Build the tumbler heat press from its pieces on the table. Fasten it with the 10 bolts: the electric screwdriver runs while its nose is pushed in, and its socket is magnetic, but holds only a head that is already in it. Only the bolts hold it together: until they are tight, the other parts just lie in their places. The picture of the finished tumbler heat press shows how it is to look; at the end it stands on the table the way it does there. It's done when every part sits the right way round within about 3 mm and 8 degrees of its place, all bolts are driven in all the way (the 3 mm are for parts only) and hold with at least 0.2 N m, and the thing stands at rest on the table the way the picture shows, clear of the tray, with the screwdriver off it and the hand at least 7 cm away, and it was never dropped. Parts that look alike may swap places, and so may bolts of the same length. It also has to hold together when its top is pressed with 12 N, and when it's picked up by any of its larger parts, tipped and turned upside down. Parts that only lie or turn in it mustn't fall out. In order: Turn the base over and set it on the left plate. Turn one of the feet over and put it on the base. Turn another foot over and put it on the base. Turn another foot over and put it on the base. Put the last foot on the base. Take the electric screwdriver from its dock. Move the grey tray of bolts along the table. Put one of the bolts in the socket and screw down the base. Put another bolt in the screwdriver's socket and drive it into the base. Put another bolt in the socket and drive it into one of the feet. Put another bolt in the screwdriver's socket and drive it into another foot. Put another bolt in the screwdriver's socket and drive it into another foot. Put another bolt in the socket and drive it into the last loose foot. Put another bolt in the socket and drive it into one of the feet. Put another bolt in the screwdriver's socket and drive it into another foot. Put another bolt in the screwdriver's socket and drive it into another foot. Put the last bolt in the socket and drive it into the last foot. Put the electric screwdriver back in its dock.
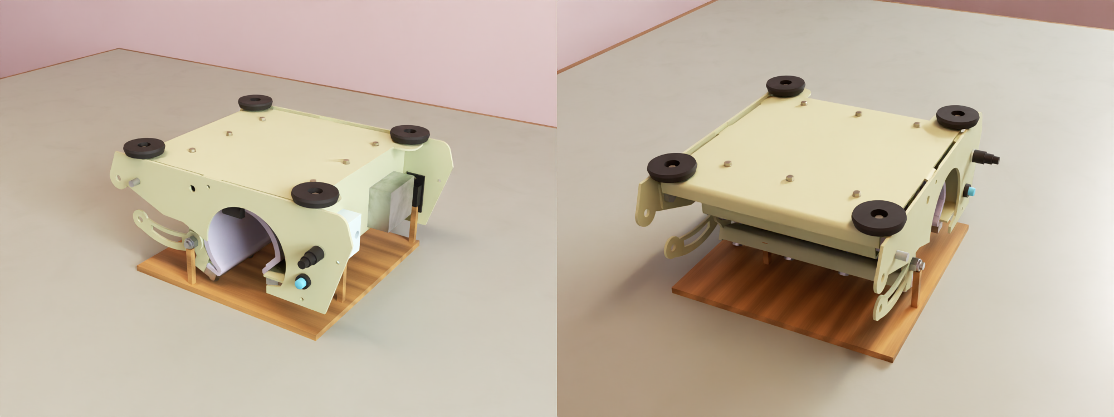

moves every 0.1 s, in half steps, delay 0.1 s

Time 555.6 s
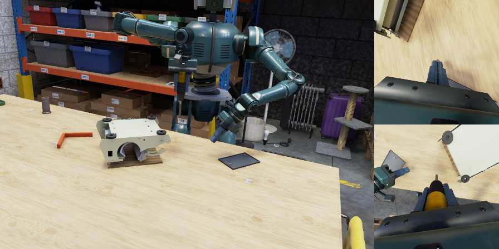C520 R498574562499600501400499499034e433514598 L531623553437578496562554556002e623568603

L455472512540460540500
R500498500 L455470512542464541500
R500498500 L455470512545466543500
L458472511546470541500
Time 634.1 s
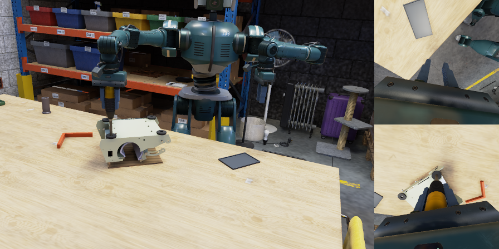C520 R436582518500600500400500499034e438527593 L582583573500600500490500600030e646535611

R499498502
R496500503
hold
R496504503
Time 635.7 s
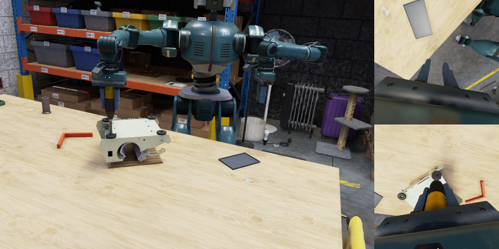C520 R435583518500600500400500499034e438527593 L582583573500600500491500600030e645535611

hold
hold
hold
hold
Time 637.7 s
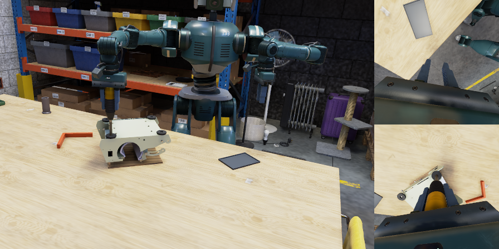C520 R435583518500600500400500500034e437527593 L582583573500600500491500600030e645535611

hold
hold
hold
hold
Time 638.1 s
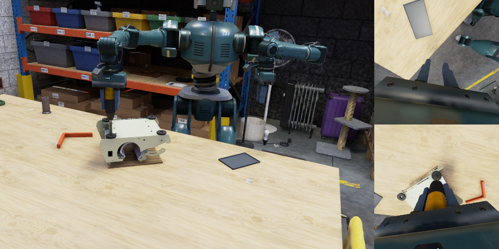C520 R435583518500600500400500499034e437527593 L582583573500600500490500600030e645535611

hold
hold
hold
hold
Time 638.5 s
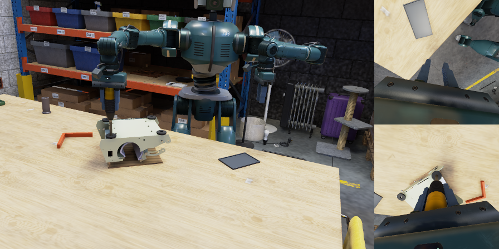C520 R435584518500600500400500499034e437528593 L582583573500600500491500600030e645535611

hold
hold
hold
hold
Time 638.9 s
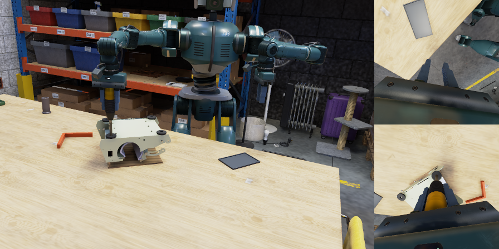C520 R435584518500600500400500499034e437528593 L582583573500600500491500600030e645535611

hold
hold
hold
hold
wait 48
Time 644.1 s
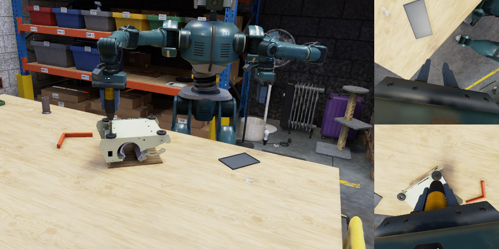C520 R435584518500600500400500500034e437528593 L582583573500600500490500600030e645535611

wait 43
R500510500
R501506498
R501494498
R500480500
R494470503500504500500
R480460512500512500500
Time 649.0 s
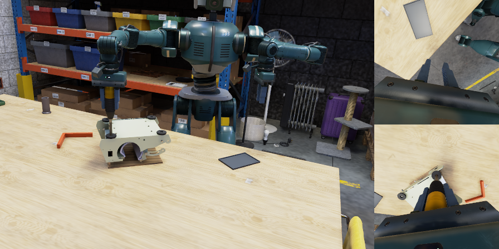C520 R435582518500600500400500500034e438527593 L582583573500600501490499600030e646535611

R461468526500524500500
R439486537500538500500
R421498548500548500500
R415506556500554500500
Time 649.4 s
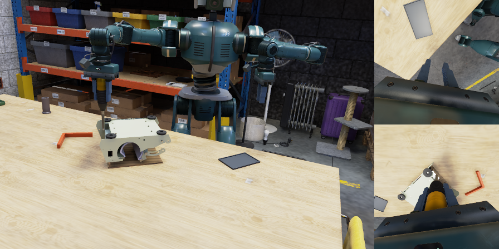C520 R423577526500600500403500526034e426524601 L582583573500600501491500600030e646535611

R413508560500556500500
R412510561500556500500
R413508560500556500500
R411508559500556500500
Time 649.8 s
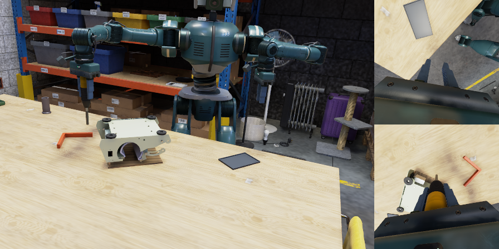C520 R407579537500600500419500558034e416524610 L582583573500600501491500600030e646535611

R413508555500554500500
R422508547500548500500
R437506536500540500500
R457502524500528500500
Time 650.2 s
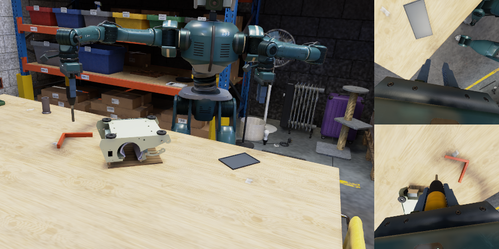C520 R388581548500600500449500586034e408526621 L582583573500600501490500600030e646535611

R476500514500516500500
hold
hold
hold
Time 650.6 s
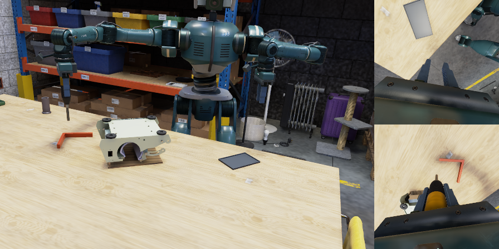C520 R385582550500600500455500589034e407527622 L582583573500600501490500600030e646535611

hold
hold
B499498497
B496494489
B493487477
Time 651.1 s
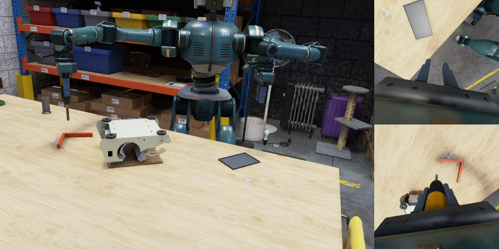C520 R383581552500600500456500590034e406527624 L580583573500600501492499600030e644535610

B489481466
B485475456
B482471448
B481468442
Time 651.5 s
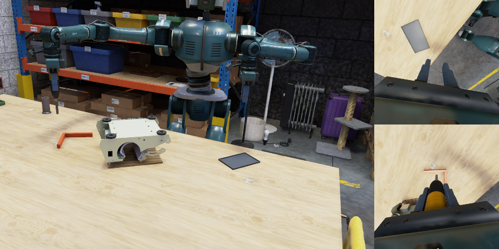C520 R359582577500600500467500595034e391527645 L557583574500600501504499600030e625535603

L499500502 B480466439
B479466438
B479466438
B480468441
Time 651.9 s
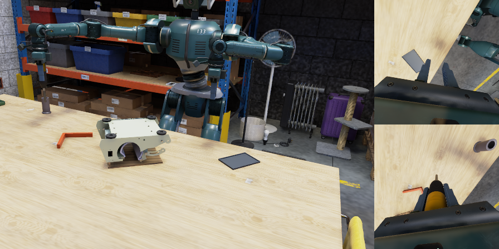C520 R329582619500600500485500599034e373527680 L524583580501600500522499598030e596535596

B482471447
B485475455
B488480464
R501496498502500501500 B492486475
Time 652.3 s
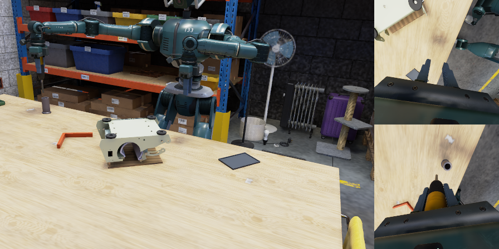C520 R313582654500600500499500600034e365527709 L500583589501600500535500594030e574535595

B496493486
hold
hold
hold
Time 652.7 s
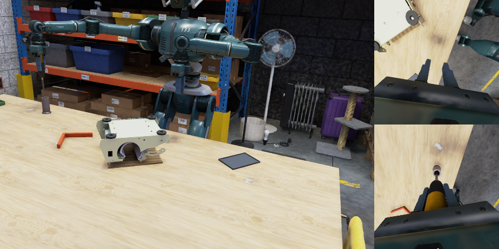C520 R310582661500600500501500600034e364527714 L496583590501600500538500593030e570535594

hold
hold
hold
hold
hold
